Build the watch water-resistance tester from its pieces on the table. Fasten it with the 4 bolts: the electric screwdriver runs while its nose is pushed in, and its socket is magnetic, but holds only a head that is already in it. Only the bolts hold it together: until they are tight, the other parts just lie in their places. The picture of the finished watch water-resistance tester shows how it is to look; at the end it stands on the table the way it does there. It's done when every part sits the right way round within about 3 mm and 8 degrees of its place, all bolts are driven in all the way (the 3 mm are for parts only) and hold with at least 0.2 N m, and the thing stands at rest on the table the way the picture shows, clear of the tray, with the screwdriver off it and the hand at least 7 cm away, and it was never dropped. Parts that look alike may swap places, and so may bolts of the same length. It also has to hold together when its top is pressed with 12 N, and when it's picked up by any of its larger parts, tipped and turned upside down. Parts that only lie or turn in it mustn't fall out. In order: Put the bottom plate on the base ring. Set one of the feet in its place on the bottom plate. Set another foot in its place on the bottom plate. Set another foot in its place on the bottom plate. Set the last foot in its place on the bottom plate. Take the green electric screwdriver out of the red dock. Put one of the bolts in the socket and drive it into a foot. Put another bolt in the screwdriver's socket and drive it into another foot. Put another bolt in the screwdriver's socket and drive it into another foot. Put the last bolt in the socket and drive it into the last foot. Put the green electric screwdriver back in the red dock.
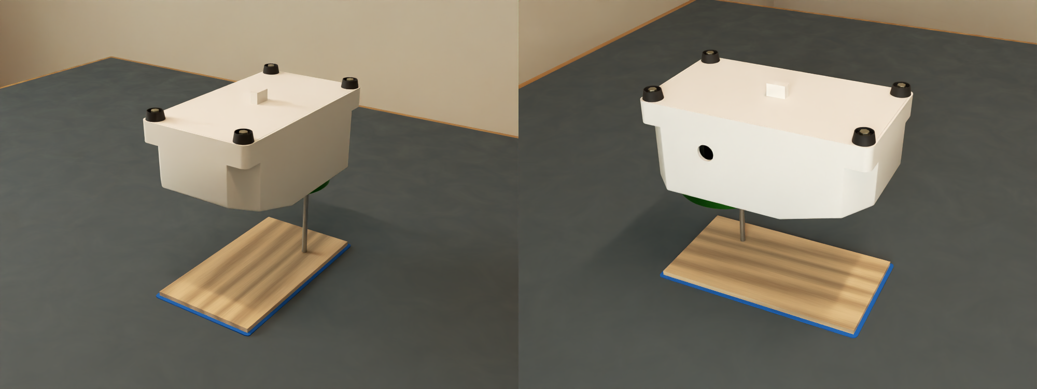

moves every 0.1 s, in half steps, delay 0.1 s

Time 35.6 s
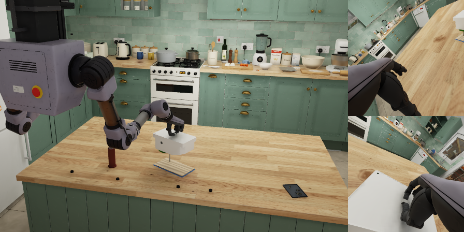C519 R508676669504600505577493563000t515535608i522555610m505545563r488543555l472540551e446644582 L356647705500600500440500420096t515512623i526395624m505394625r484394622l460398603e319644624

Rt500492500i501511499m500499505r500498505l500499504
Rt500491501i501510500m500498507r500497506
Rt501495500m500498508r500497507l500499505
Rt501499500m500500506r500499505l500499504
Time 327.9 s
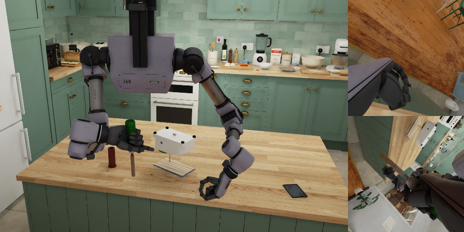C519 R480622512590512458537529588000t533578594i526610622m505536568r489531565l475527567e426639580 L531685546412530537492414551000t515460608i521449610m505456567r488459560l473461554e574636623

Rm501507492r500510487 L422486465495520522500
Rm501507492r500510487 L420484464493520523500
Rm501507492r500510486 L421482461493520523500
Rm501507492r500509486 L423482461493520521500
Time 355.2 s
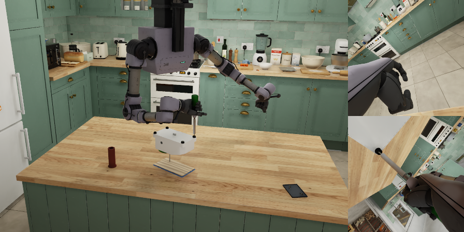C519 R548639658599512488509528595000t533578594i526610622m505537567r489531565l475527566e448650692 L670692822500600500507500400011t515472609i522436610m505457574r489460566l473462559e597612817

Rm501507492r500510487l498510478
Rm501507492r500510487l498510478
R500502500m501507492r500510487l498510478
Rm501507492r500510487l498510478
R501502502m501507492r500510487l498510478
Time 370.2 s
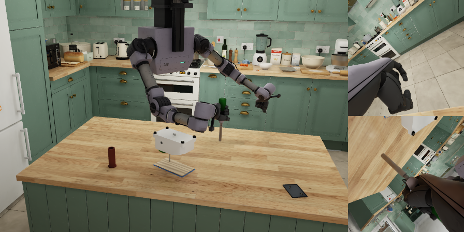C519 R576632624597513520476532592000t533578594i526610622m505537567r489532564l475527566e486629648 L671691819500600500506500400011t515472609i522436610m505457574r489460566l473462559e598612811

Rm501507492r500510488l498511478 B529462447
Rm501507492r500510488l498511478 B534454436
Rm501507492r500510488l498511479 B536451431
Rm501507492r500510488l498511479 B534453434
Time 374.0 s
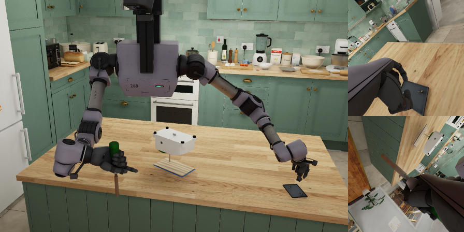C519 R464645512588513454540532586000t533578594i526611621m505537567r489532564l475527566e413641589 L661705603500600499441499419011t515472609i522436610m505457574r489460566l473462559e602626645

Rm501507492r500510489l498511480
Rm501507492r500510489l498511480
Rm501507492r500510489l498511480
Ri500500499m501507492r500510488l498511480 L500502500
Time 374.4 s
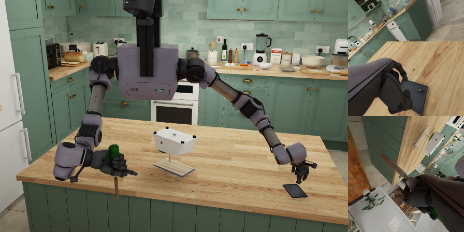C519 R464647512588513454540532586000t533578594i526610622m505537567r489532564l475527566e413644589 L661707603500600500441500419011t515472609i522436610m505457574r489460566l473462559e602628646

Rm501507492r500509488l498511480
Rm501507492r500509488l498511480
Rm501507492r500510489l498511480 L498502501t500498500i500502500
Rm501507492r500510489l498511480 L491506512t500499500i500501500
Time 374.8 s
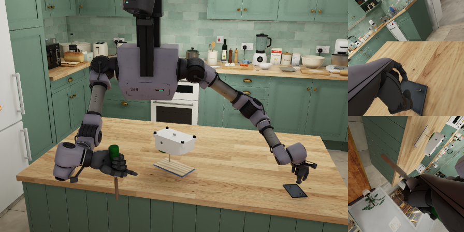C519 R464648512588513454540532586000t533578594i526610621m505537567r489532564l475527566e413644589 L661708603500600500441500419011t515472609i522436610m505457574r489460566l473462559e602628645

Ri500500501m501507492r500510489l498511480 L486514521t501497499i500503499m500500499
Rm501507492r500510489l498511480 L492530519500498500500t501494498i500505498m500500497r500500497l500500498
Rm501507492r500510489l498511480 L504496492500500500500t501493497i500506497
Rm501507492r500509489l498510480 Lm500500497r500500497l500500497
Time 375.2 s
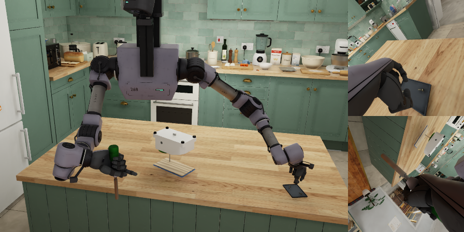C519 R464648512588513454540532586000t533578594i526611621m505537567r489532564l475527566e413644589 L660711606500600500441500419006t516469608i522439609m505456573r489460565l473462559e602628648

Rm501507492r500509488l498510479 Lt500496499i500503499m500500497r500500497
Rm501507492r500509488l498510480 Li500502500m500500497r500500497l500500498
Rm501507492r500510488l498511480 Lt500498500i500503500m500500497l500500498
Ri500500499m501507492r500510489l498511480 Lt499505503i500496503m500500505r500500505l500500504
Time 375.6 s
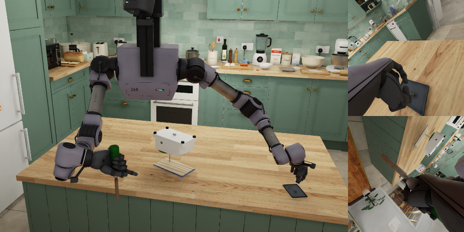C519 R464648512588513454540532586000t533578594i526610622m505537567r489532564l475527566e413644589 L661708604500600500441500419000t516463606i522444607m505456569r489460561l473462556e603628647

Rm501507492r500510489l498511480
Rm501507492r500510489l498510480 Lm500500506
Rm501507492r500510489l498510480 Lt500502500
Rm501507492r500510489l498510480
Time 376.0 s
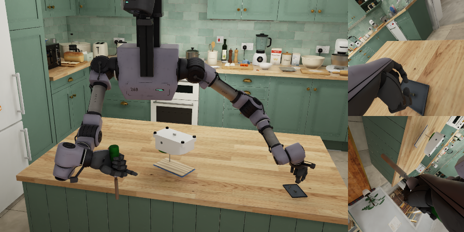C519 R464648512588513454540532586000t533578594i526610621m505537567r489532564l475527566e413644589 L661708604500600500441500419003t515467609i522440610m505457574r489460565l473462559e603628647

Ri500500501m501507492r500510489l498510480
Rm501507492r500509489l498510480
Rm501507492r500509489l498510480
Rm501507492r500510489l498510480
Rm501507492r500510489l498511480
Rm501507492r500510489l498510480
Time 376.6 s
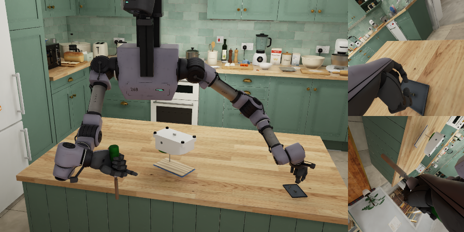C519 R464648512588513454540532586000t533578594i526610622m505537567r489532564l475527566e413644589 L661708604500600500441500419004t516467608i522440610m505457574r489460566l473462560e603628647

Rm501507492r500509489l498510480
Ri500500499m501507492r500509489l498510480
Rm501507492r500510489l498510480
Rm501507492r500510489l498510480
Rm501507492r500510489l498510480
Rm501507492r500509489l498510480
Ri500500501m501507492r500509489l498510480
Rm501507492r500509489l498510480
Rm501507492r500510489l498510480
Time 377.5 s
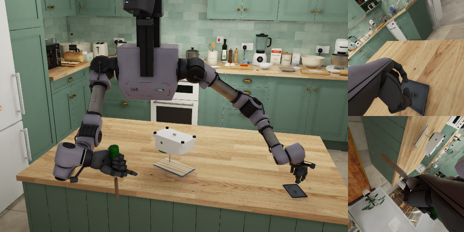C519 R464648512588513454540532586000t533578594i526610621m505537567r489532564l475527566e413644589 L661708604500600500441500419004t516467608i522440610m505457574r489460566l473462560e602628647

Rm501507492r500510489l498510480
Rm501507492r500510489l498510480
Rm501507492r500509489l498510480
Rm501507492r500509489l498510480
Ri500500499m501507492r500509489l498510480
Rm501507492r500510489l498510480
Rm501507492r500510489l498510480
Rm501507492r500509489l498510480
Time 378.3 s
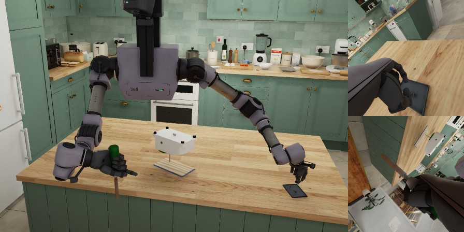C519 R464648512588513454540532586000t533578594i526610621m505537567r489532564l475527566e413644589 L661708604500600500441500419004t516467608i522440610m505457574r489460566l473462560e602628647

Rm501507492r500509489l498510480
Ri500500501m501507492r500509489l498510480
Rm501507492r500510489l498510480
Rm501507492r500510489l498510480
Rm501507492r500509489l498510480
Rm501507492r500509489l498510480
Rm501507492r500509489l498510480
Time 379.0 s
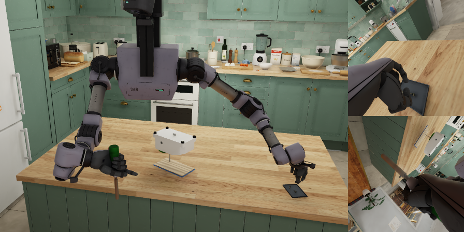C519 R464648512588513454540532586000t533578594i526610622m505537567r489532564l475527566e413644589 L661708604500600500441500419004t516467608i522440610m505457574r489460566l473462560e602628647

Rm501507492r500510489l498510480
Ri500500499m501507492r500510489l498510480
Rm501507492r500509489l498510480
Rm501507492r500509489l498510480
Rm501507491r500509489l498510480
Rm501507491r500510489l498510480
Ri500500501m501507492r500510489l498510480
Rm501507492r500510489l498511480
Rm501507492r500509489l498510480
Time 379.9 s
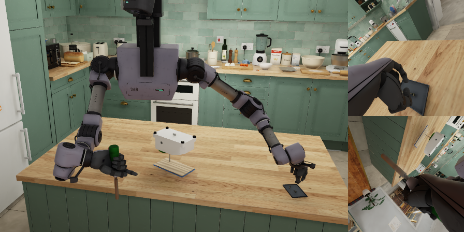C519 R464648512588513454540532586000t533578594i527610621m505537567r489532564l475527566e413644589 L661708604500600500441500419004t516467608i522440610m505457574r489460566l473462560e602628647

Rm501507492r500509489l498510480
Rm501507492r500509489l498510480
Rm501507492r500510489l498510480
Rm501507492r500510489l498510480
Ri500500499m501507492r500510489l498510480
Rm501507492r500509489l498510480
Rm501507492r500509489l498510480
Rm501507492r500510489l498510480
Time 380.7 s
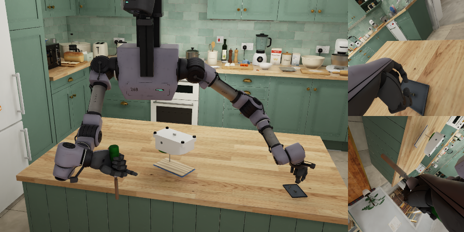C519 R464648512588513454540532586000t533578594i526610621m505537567r489532564l475527566e413644589 L661708604500600500441500419004t516467608i522440610m505457574r489460566l473462560e602628647

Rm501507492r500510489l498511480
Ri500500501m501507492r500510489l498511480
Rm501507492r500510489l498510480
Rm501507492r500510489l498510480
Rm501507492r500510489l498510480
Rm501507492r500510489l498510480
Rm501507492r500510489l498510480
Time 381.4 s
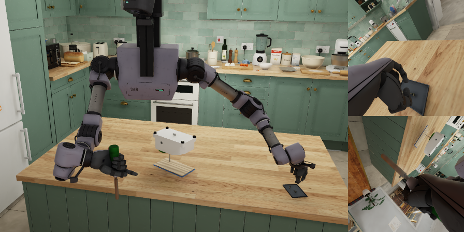C519 R464648512588513454540532586000t533578594i526610622m505537567r489532564l475527566e413644589 L661708604500600500441500419004t516467608i522440610m505457574r489460566l473462560e602628647

R500492500m501507492r500510489l498510480 L499494498
R500478500i500500499m501507492r500510489l498510480e500480500 L499480498e501478502
R500462500m501507492r500510489l498510480e500460500 L500462500e499462498
R499450498m501507492r500510489l498510480e500446500 L502450499e496450498
R499448498m501507492r500510489l498510480e500444500 L499450498e497448500
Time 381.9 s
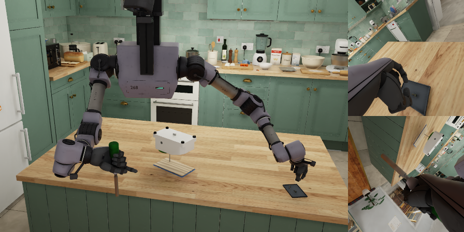C519 R464643512588513454540532586000t533578594i526610621m505537567r489532564l475527566e413640589 L660704604500600500441500419004t516467608i522440610m505457574r489460566l473462560e603623647

R500452500m501507492r500510489l498510480e500448500 L500452500e497452500
R500462500i500500501m501507492r500510489l498510480e501458502 L500462500e496462498
R500480500m501507492r500510489l498510480 L500480500
Rm501507492r500510489l498510480
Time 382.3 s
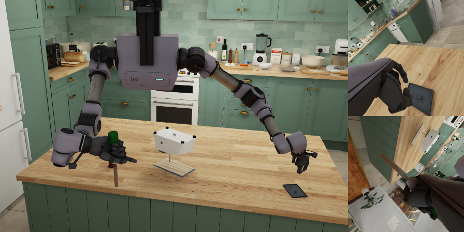C519 R464633512588513454540532586000t533578594i527611621m505537567r489532564l475527566e413630589 L661694604500600500441500419004t516467608i522440610m505457574r489460566l473462560e603613647

Rm501507492r500510489l498510480
Rm501507492r500510489l498510480
Rm501507493r500510489l498510480
Ri500500499m501507493r500510489l498510480
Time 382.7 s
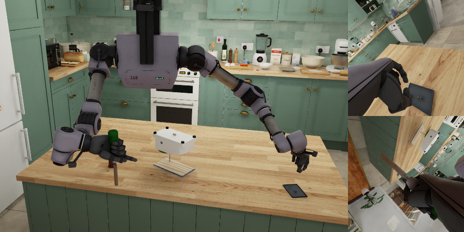C519 R464633512588513454540532586000t533578594i526610622m505537567r489532564l475527566e413630589 L661694604500600500441500419004t516467608i522440610m505457574r489460566l473462560e603613647

Rm501507492r500510489l498510480
Rm501507492r500510489l498510480
Rm501507492r500510489l498510480 L500502500t500501500i500498500
Rm501507492r500510489l498510480 L498508504500506500500
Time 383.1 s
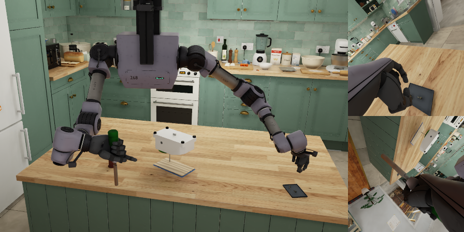C519 R464633512588513454540532586000t533578594i526610621m505537567r489532564l475527566e413630589 L660694604500600500441500419004t516467608i522440610m505457574r489460566l473462560e603613647

Ri500500501m501507492r500510489l498510480 L495518509500514500500i500499500
Rm501507492r500510489l498510480 L490530516500520500500
Rm501507492r500510489l498510480 L486540521500526500500
Rm501507492r500510489l498510480 L484548525500530500500
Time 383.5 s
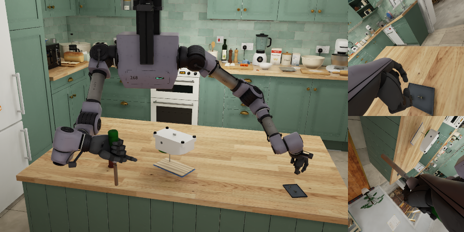C519 R464633512588513454540532586000t533578594i527611621m505537567r489532564l475527566e413630589 L659698606500600500432500426006t516468608i522438610m505457574r489460566l473462560e602613650

Rm501507492r500510489l498510480 L484550525498530501500
Rm501507492r500510489l498510480 L486548521498526501500
Rm501507492r500510489l498510480 L490542516500518500500
Ri500500499m501507492r500510489l498510480 L495542507499510498500
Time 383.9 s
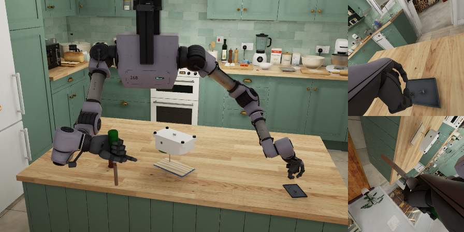C519 R464633512588513454540532586000t533578594i526610622m505537567r489532564l475527566e413630589 L656709612499600500418499442006t516468608i522438610m505457574r489460566l473462560e597619657

Rm501507492r500510489l498510480 L498544501
Rm501507492r500510489l498510480 L499542498500502500500
Rm501507492r500510489l498510480 L497532500
Rm501507492r500510489l498510480 L499518498
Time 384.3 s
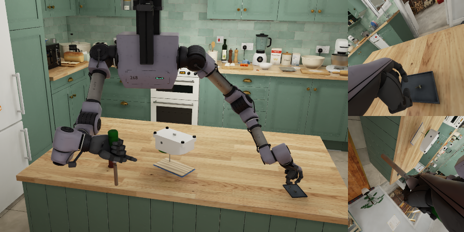C519 R464633512588513454540532586000t533578594i526610621m505537567r489532564l475527566e413630589 L655718612499600500417499444006t516468608i522438610m505457574r489460566l473462560e591626654

Ri500500501m501507492r500510489l498510480
Rm501507492r500510489l498510480
Rm501507492r500510489l498510480
Ri500499500m501507492r500510489l498510480
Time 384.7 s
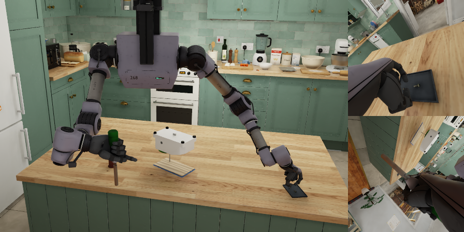C519 R464633512588513454540532586000t533578594i526611621m505537567r489532564l475527566e413630589 L656718612499600500417499444006t516468608i522438610m505457574r489460566l473462560e590627653

Rm501507492r500510489l498510480
Rm501507492r500510489l498510480
Rm501507492r500510489l498510480
Rm501507492r500510489l498510480
Rm501507492r500510489l498510480
Rm501507492r500510489l498510480
Rm501507492r500510489l498510480
Rm501507492r500510489l498510480
Rm501507492r500510489l498510480
Rm501507492r500510489l498510480 L502504496
Rm501507492r500510489l498510480 L503508495
Ri500501500m501507492r500510489l498510480 L505510493
Rm501507492r500510489l498510480 L505510493
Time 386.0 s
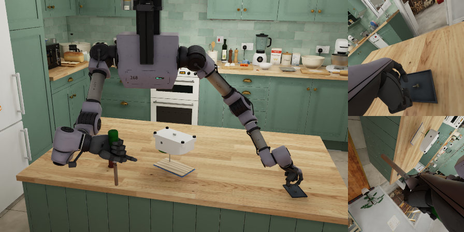C519 R464633512588513454540532586000t533578594i526610621m505537567r489532564l475527566e413630589 L656719611499600500417499444006t516468608i522438610m505457574r489460566l473462560e590628652

Rm501507492r500510489l498510480 L505508493
Rm501507492r500510489l498510480 L505508493
Ri500499500m501507492r500510489l498510480 L505508493
Rm501507492r500510489l498510480 L503510495
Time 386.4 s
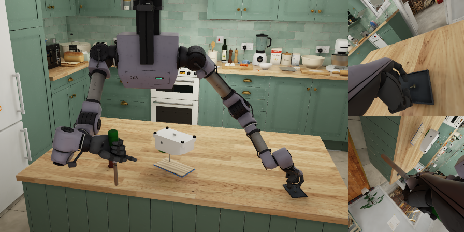C519 R464633512588513454540532586000t533578594i527611621m505537567r489532564l475527566e413630589 L657721610499600500417499444006t516468608i522438610m505457574r489460566l473462560e588630648

Rm501507492r500510489l498510480 L502508493
Rm501507492r500510489l498510480 L503508495
Rm501507492r500510489l498510480 L503508498
Rm501507492r500510489l498510480 L502510499
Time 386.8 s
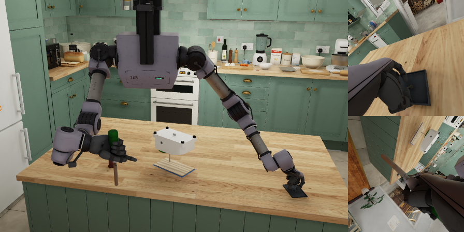C519 R464633512588513454540532586000t533578594i526610621m505537567r489532564l475527566e413630589 L658723609499600500417499444006t516468608i522438610m505457574r489460566l473462560e587631644

Rm501507492r500510489l498510480 L502510499
Rm501507492r500510489l498510480 L502508499
Rm501507492r500510489l498510480 L500506500
Rm501507492r500510489l498510480 L499506498
